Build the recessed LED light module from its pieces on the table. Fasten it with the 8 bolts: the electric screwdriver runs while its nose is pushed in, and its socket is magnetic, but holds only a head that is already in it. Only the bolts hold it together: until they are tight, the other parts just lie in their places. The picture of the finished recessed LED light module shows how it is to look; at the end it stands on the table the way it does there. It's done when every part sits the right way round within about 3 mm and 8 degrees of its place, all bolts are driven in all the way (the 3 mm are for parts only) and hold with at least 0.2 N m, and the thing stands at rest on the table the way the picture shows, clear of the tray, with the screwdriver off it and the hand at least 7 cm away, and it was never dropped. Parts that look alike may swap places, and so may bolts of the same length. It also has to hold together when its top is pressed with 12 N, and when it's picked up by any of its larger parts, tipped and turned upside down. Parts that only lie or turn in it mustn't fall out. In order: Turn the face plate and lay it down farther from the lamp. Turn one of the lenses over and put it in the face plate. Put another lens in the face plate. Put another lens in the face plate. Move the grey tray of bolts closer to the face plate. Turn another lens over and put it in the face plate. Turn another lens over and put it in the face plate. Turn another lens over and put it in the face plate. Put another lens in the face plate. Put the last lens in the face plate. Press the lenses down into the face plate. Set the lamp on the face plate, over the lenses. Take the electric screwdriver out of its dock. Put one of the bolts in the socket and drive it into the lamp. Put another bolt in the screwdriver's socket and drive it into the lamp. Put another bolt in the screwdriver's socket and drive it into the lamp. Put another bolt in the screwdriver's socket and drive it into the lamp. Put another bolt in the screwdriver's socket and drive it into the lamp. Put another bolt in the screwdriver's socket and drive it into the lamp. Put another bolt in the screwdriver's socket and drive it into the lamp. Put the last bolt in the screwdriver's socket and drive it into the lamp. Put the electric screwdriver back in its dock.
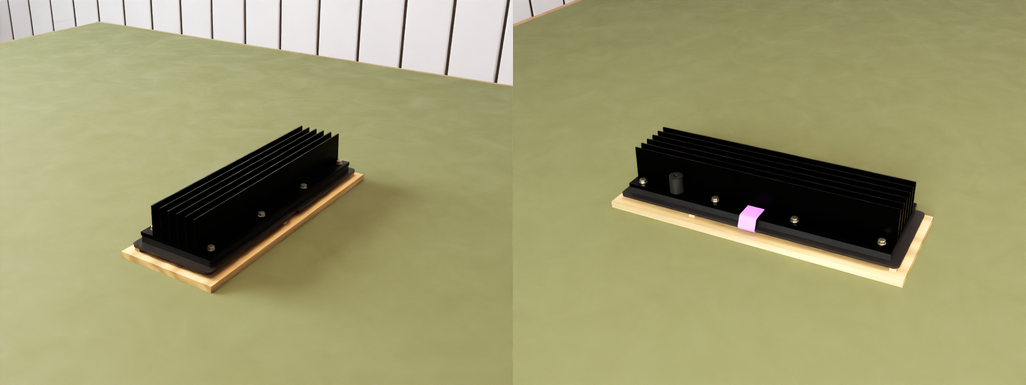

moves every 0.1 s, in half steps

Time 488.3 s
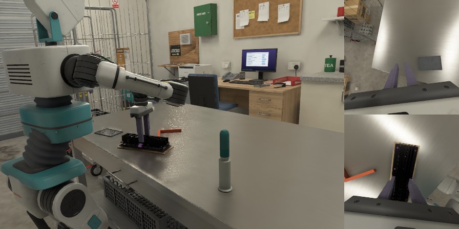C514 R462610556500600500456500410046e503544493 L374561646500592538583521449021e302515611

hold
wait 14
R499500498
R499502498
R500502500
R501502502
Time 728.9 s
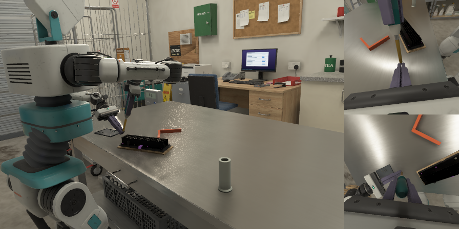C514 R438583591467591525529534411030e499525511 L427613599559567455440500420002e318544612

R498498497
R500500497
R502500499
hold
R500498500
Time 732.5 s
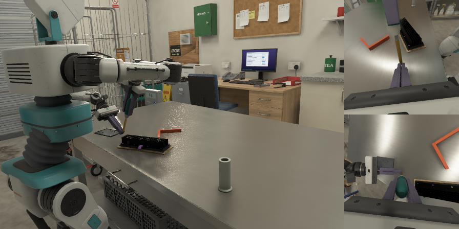C514 R438584591467591524572541444030e499526511 L427614600559567455440500420001e318544612

R498500501508478494500
R498500501508476494500
R498500501509476496500
R498500501509478496500
R498500501509478496500
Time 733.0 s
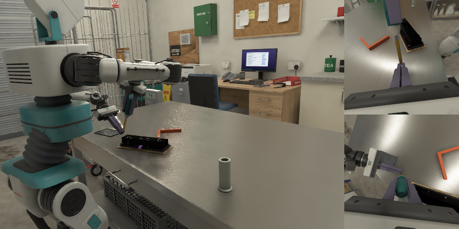C514 R438584591467591524585540465030e499526511 L427613600559567455440500420002e318544612

R498502501509478496500
R498502501509478496500
R498500501509478496500
R498500501508476494500
R498500501508476494500
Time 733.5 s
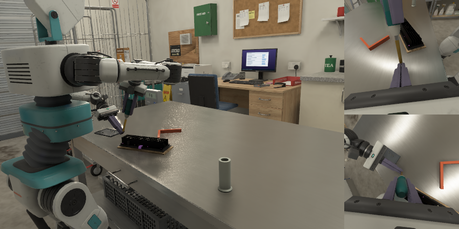C514 R438584591467591524593536490030e499526511 L427613600559567455440500420001e318544612

R498500501509478496500
R499500498509478496500
R499500498509478496500
R498500501509476496500
R498500501506482498500
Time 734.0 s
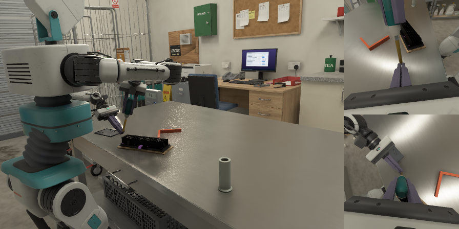C514 R438584591467591524594530514030e499526511 L427613600559567455440500420001e318544612

R498500501500502503500
R497500500496516505500
hold
R498500501500504503500
R498500501
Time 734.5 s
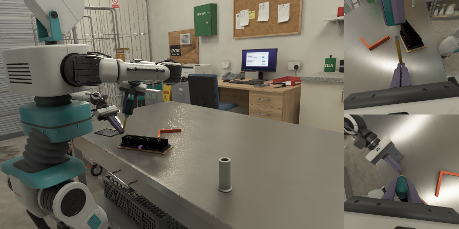C514 R438584591467591524594532509030e499527511 L427613600559567455440500420002e318544612

hold
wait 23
L502500499500500500514
L502500499500500500510
hold
hold
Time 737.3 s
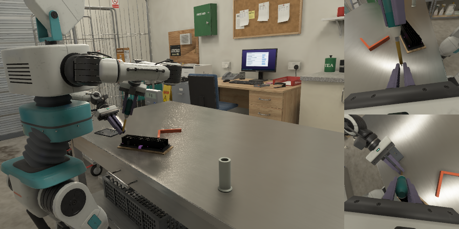C514 R438584591467591524594532509030e499527511 L428613599559567455440500420012e319544612

L495502504
L486504508
R502494499499498498500 L488490504499504498500
R504488499498492497500 L498464491499512498500
R510480497495482494500 L505456484500516500500
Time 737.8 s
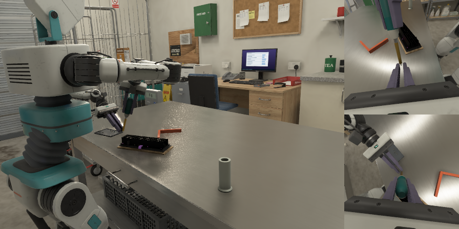C514 R438583591467592522594531511030e499526512 L426610599558566453437500423012e318543612

R518472494494470489500 L509468478500514500500
R523470488495460486500 L511478477500510500500
R530472480495452484500 L511480477500508500500
R534476472496448481500 L510480480499508498500
R534480465496450481500 L510482480499510498500
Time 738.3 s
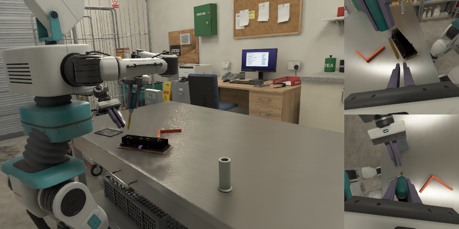C514 R446575586477597504584518551030e496519516 L429602593552566446428500430012e322542614

R533486458497452480500 L518484464499514498500
R537490453500452480500 L533484441499518498500e546498508
R537492450501454482500 L543488423500522500500
R532494449501458484500 L546496418500524500500
R527494455502464486500 L545502419497522500500
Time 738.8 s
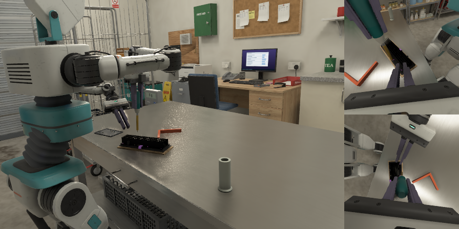C514 R456573572494600499557504582030e500514511 L439600575541565437416500446012e335542615

R524496465502472489500 L543502423499522498500
R517496472501480492500 L536504434499520498500
R511496482501486494500 L529506449499516498500
R506498491500492497500 L520506463499512498500
L511504477500508500500
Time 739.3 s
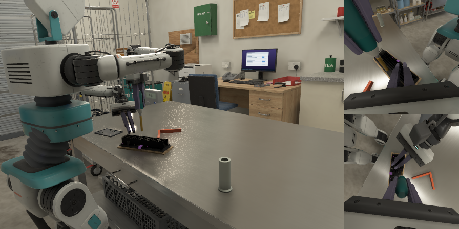C514 R459573567500600500544500590030e503513506 L447601560531564430409500460012e352546612

L506502488500504500500
hold
hold
L500500500500500500500
hold
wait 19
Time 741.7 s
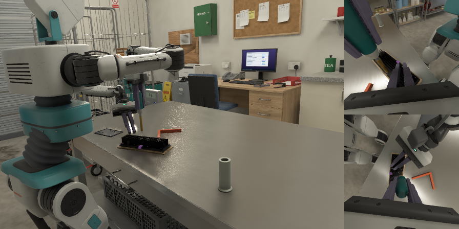C514 R459573567500600500544500590030e503513506 L448601559530564430408500461012e353546612

R498504501e500496500 L500504500
R495514504 L500510500
R495526504 L500516500
R495534504 L500520500
R496532501 L500518500
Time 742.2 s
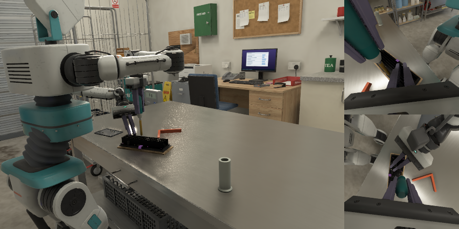C514 R458579568500600500544500590030e502515507 L448605559530564429408500461012e354548611

R496524498 L498514501
R498516497
R499508498 L498506501
R499504498
R499502498
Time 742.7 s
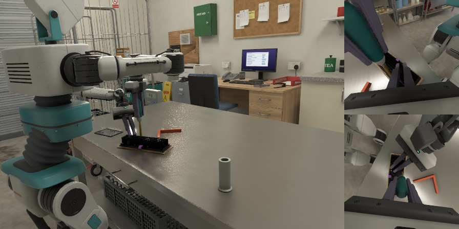C514 R457583567500600500544500590030e502517507 L448605559531564429408501461012e354549610

hold
R500500497
R503500498
R504498502
R501500504
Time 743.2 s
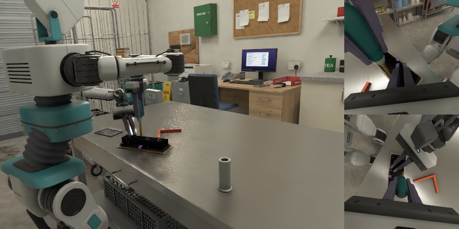C514 R458583567500600500544500590030e502518507 L448605559531564429408501461012e354549610

R496500505
R496500501
R498500497
R500500497
R504500499
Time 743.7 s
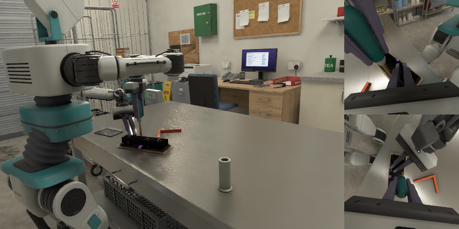C514 R457584567500600500544500590030e502518507 L448605559531564429408501461012e354549610

R504498502500500503500
R501498504
R497498502
R494498499
R498500497
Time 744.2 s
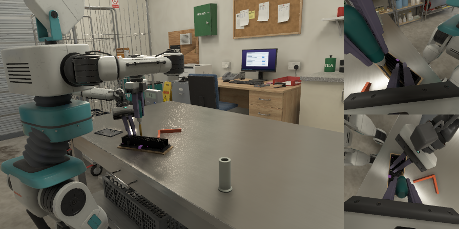C514 R457583567500600500544500590030e502518507 L448605559531564429408501461012e354549610

hold
R502502499
R500504500
hold
hold
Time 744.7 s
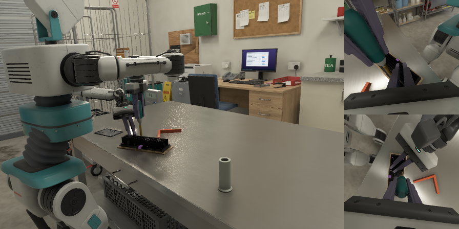C514 R458584567500600500544500590030e502518507 L448605559531564429408501461012e354549610

hold
hold
hold
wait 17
R498500501
R500502500
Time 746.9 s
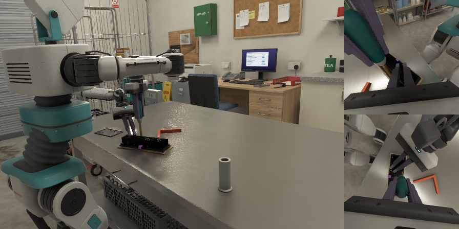C514 R458584567500600500544500590030e502518507 L448605559531564429408501461012e354549610

R499506498
R499506498
R500508500
R500510500
R499512498
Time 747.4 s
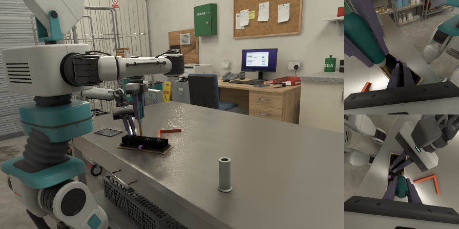C514 R458585567500600500544500590030e502519507 L448605559531564429408501461012e354549610

R499512498
R499512498
R500514500
R499514498
hold
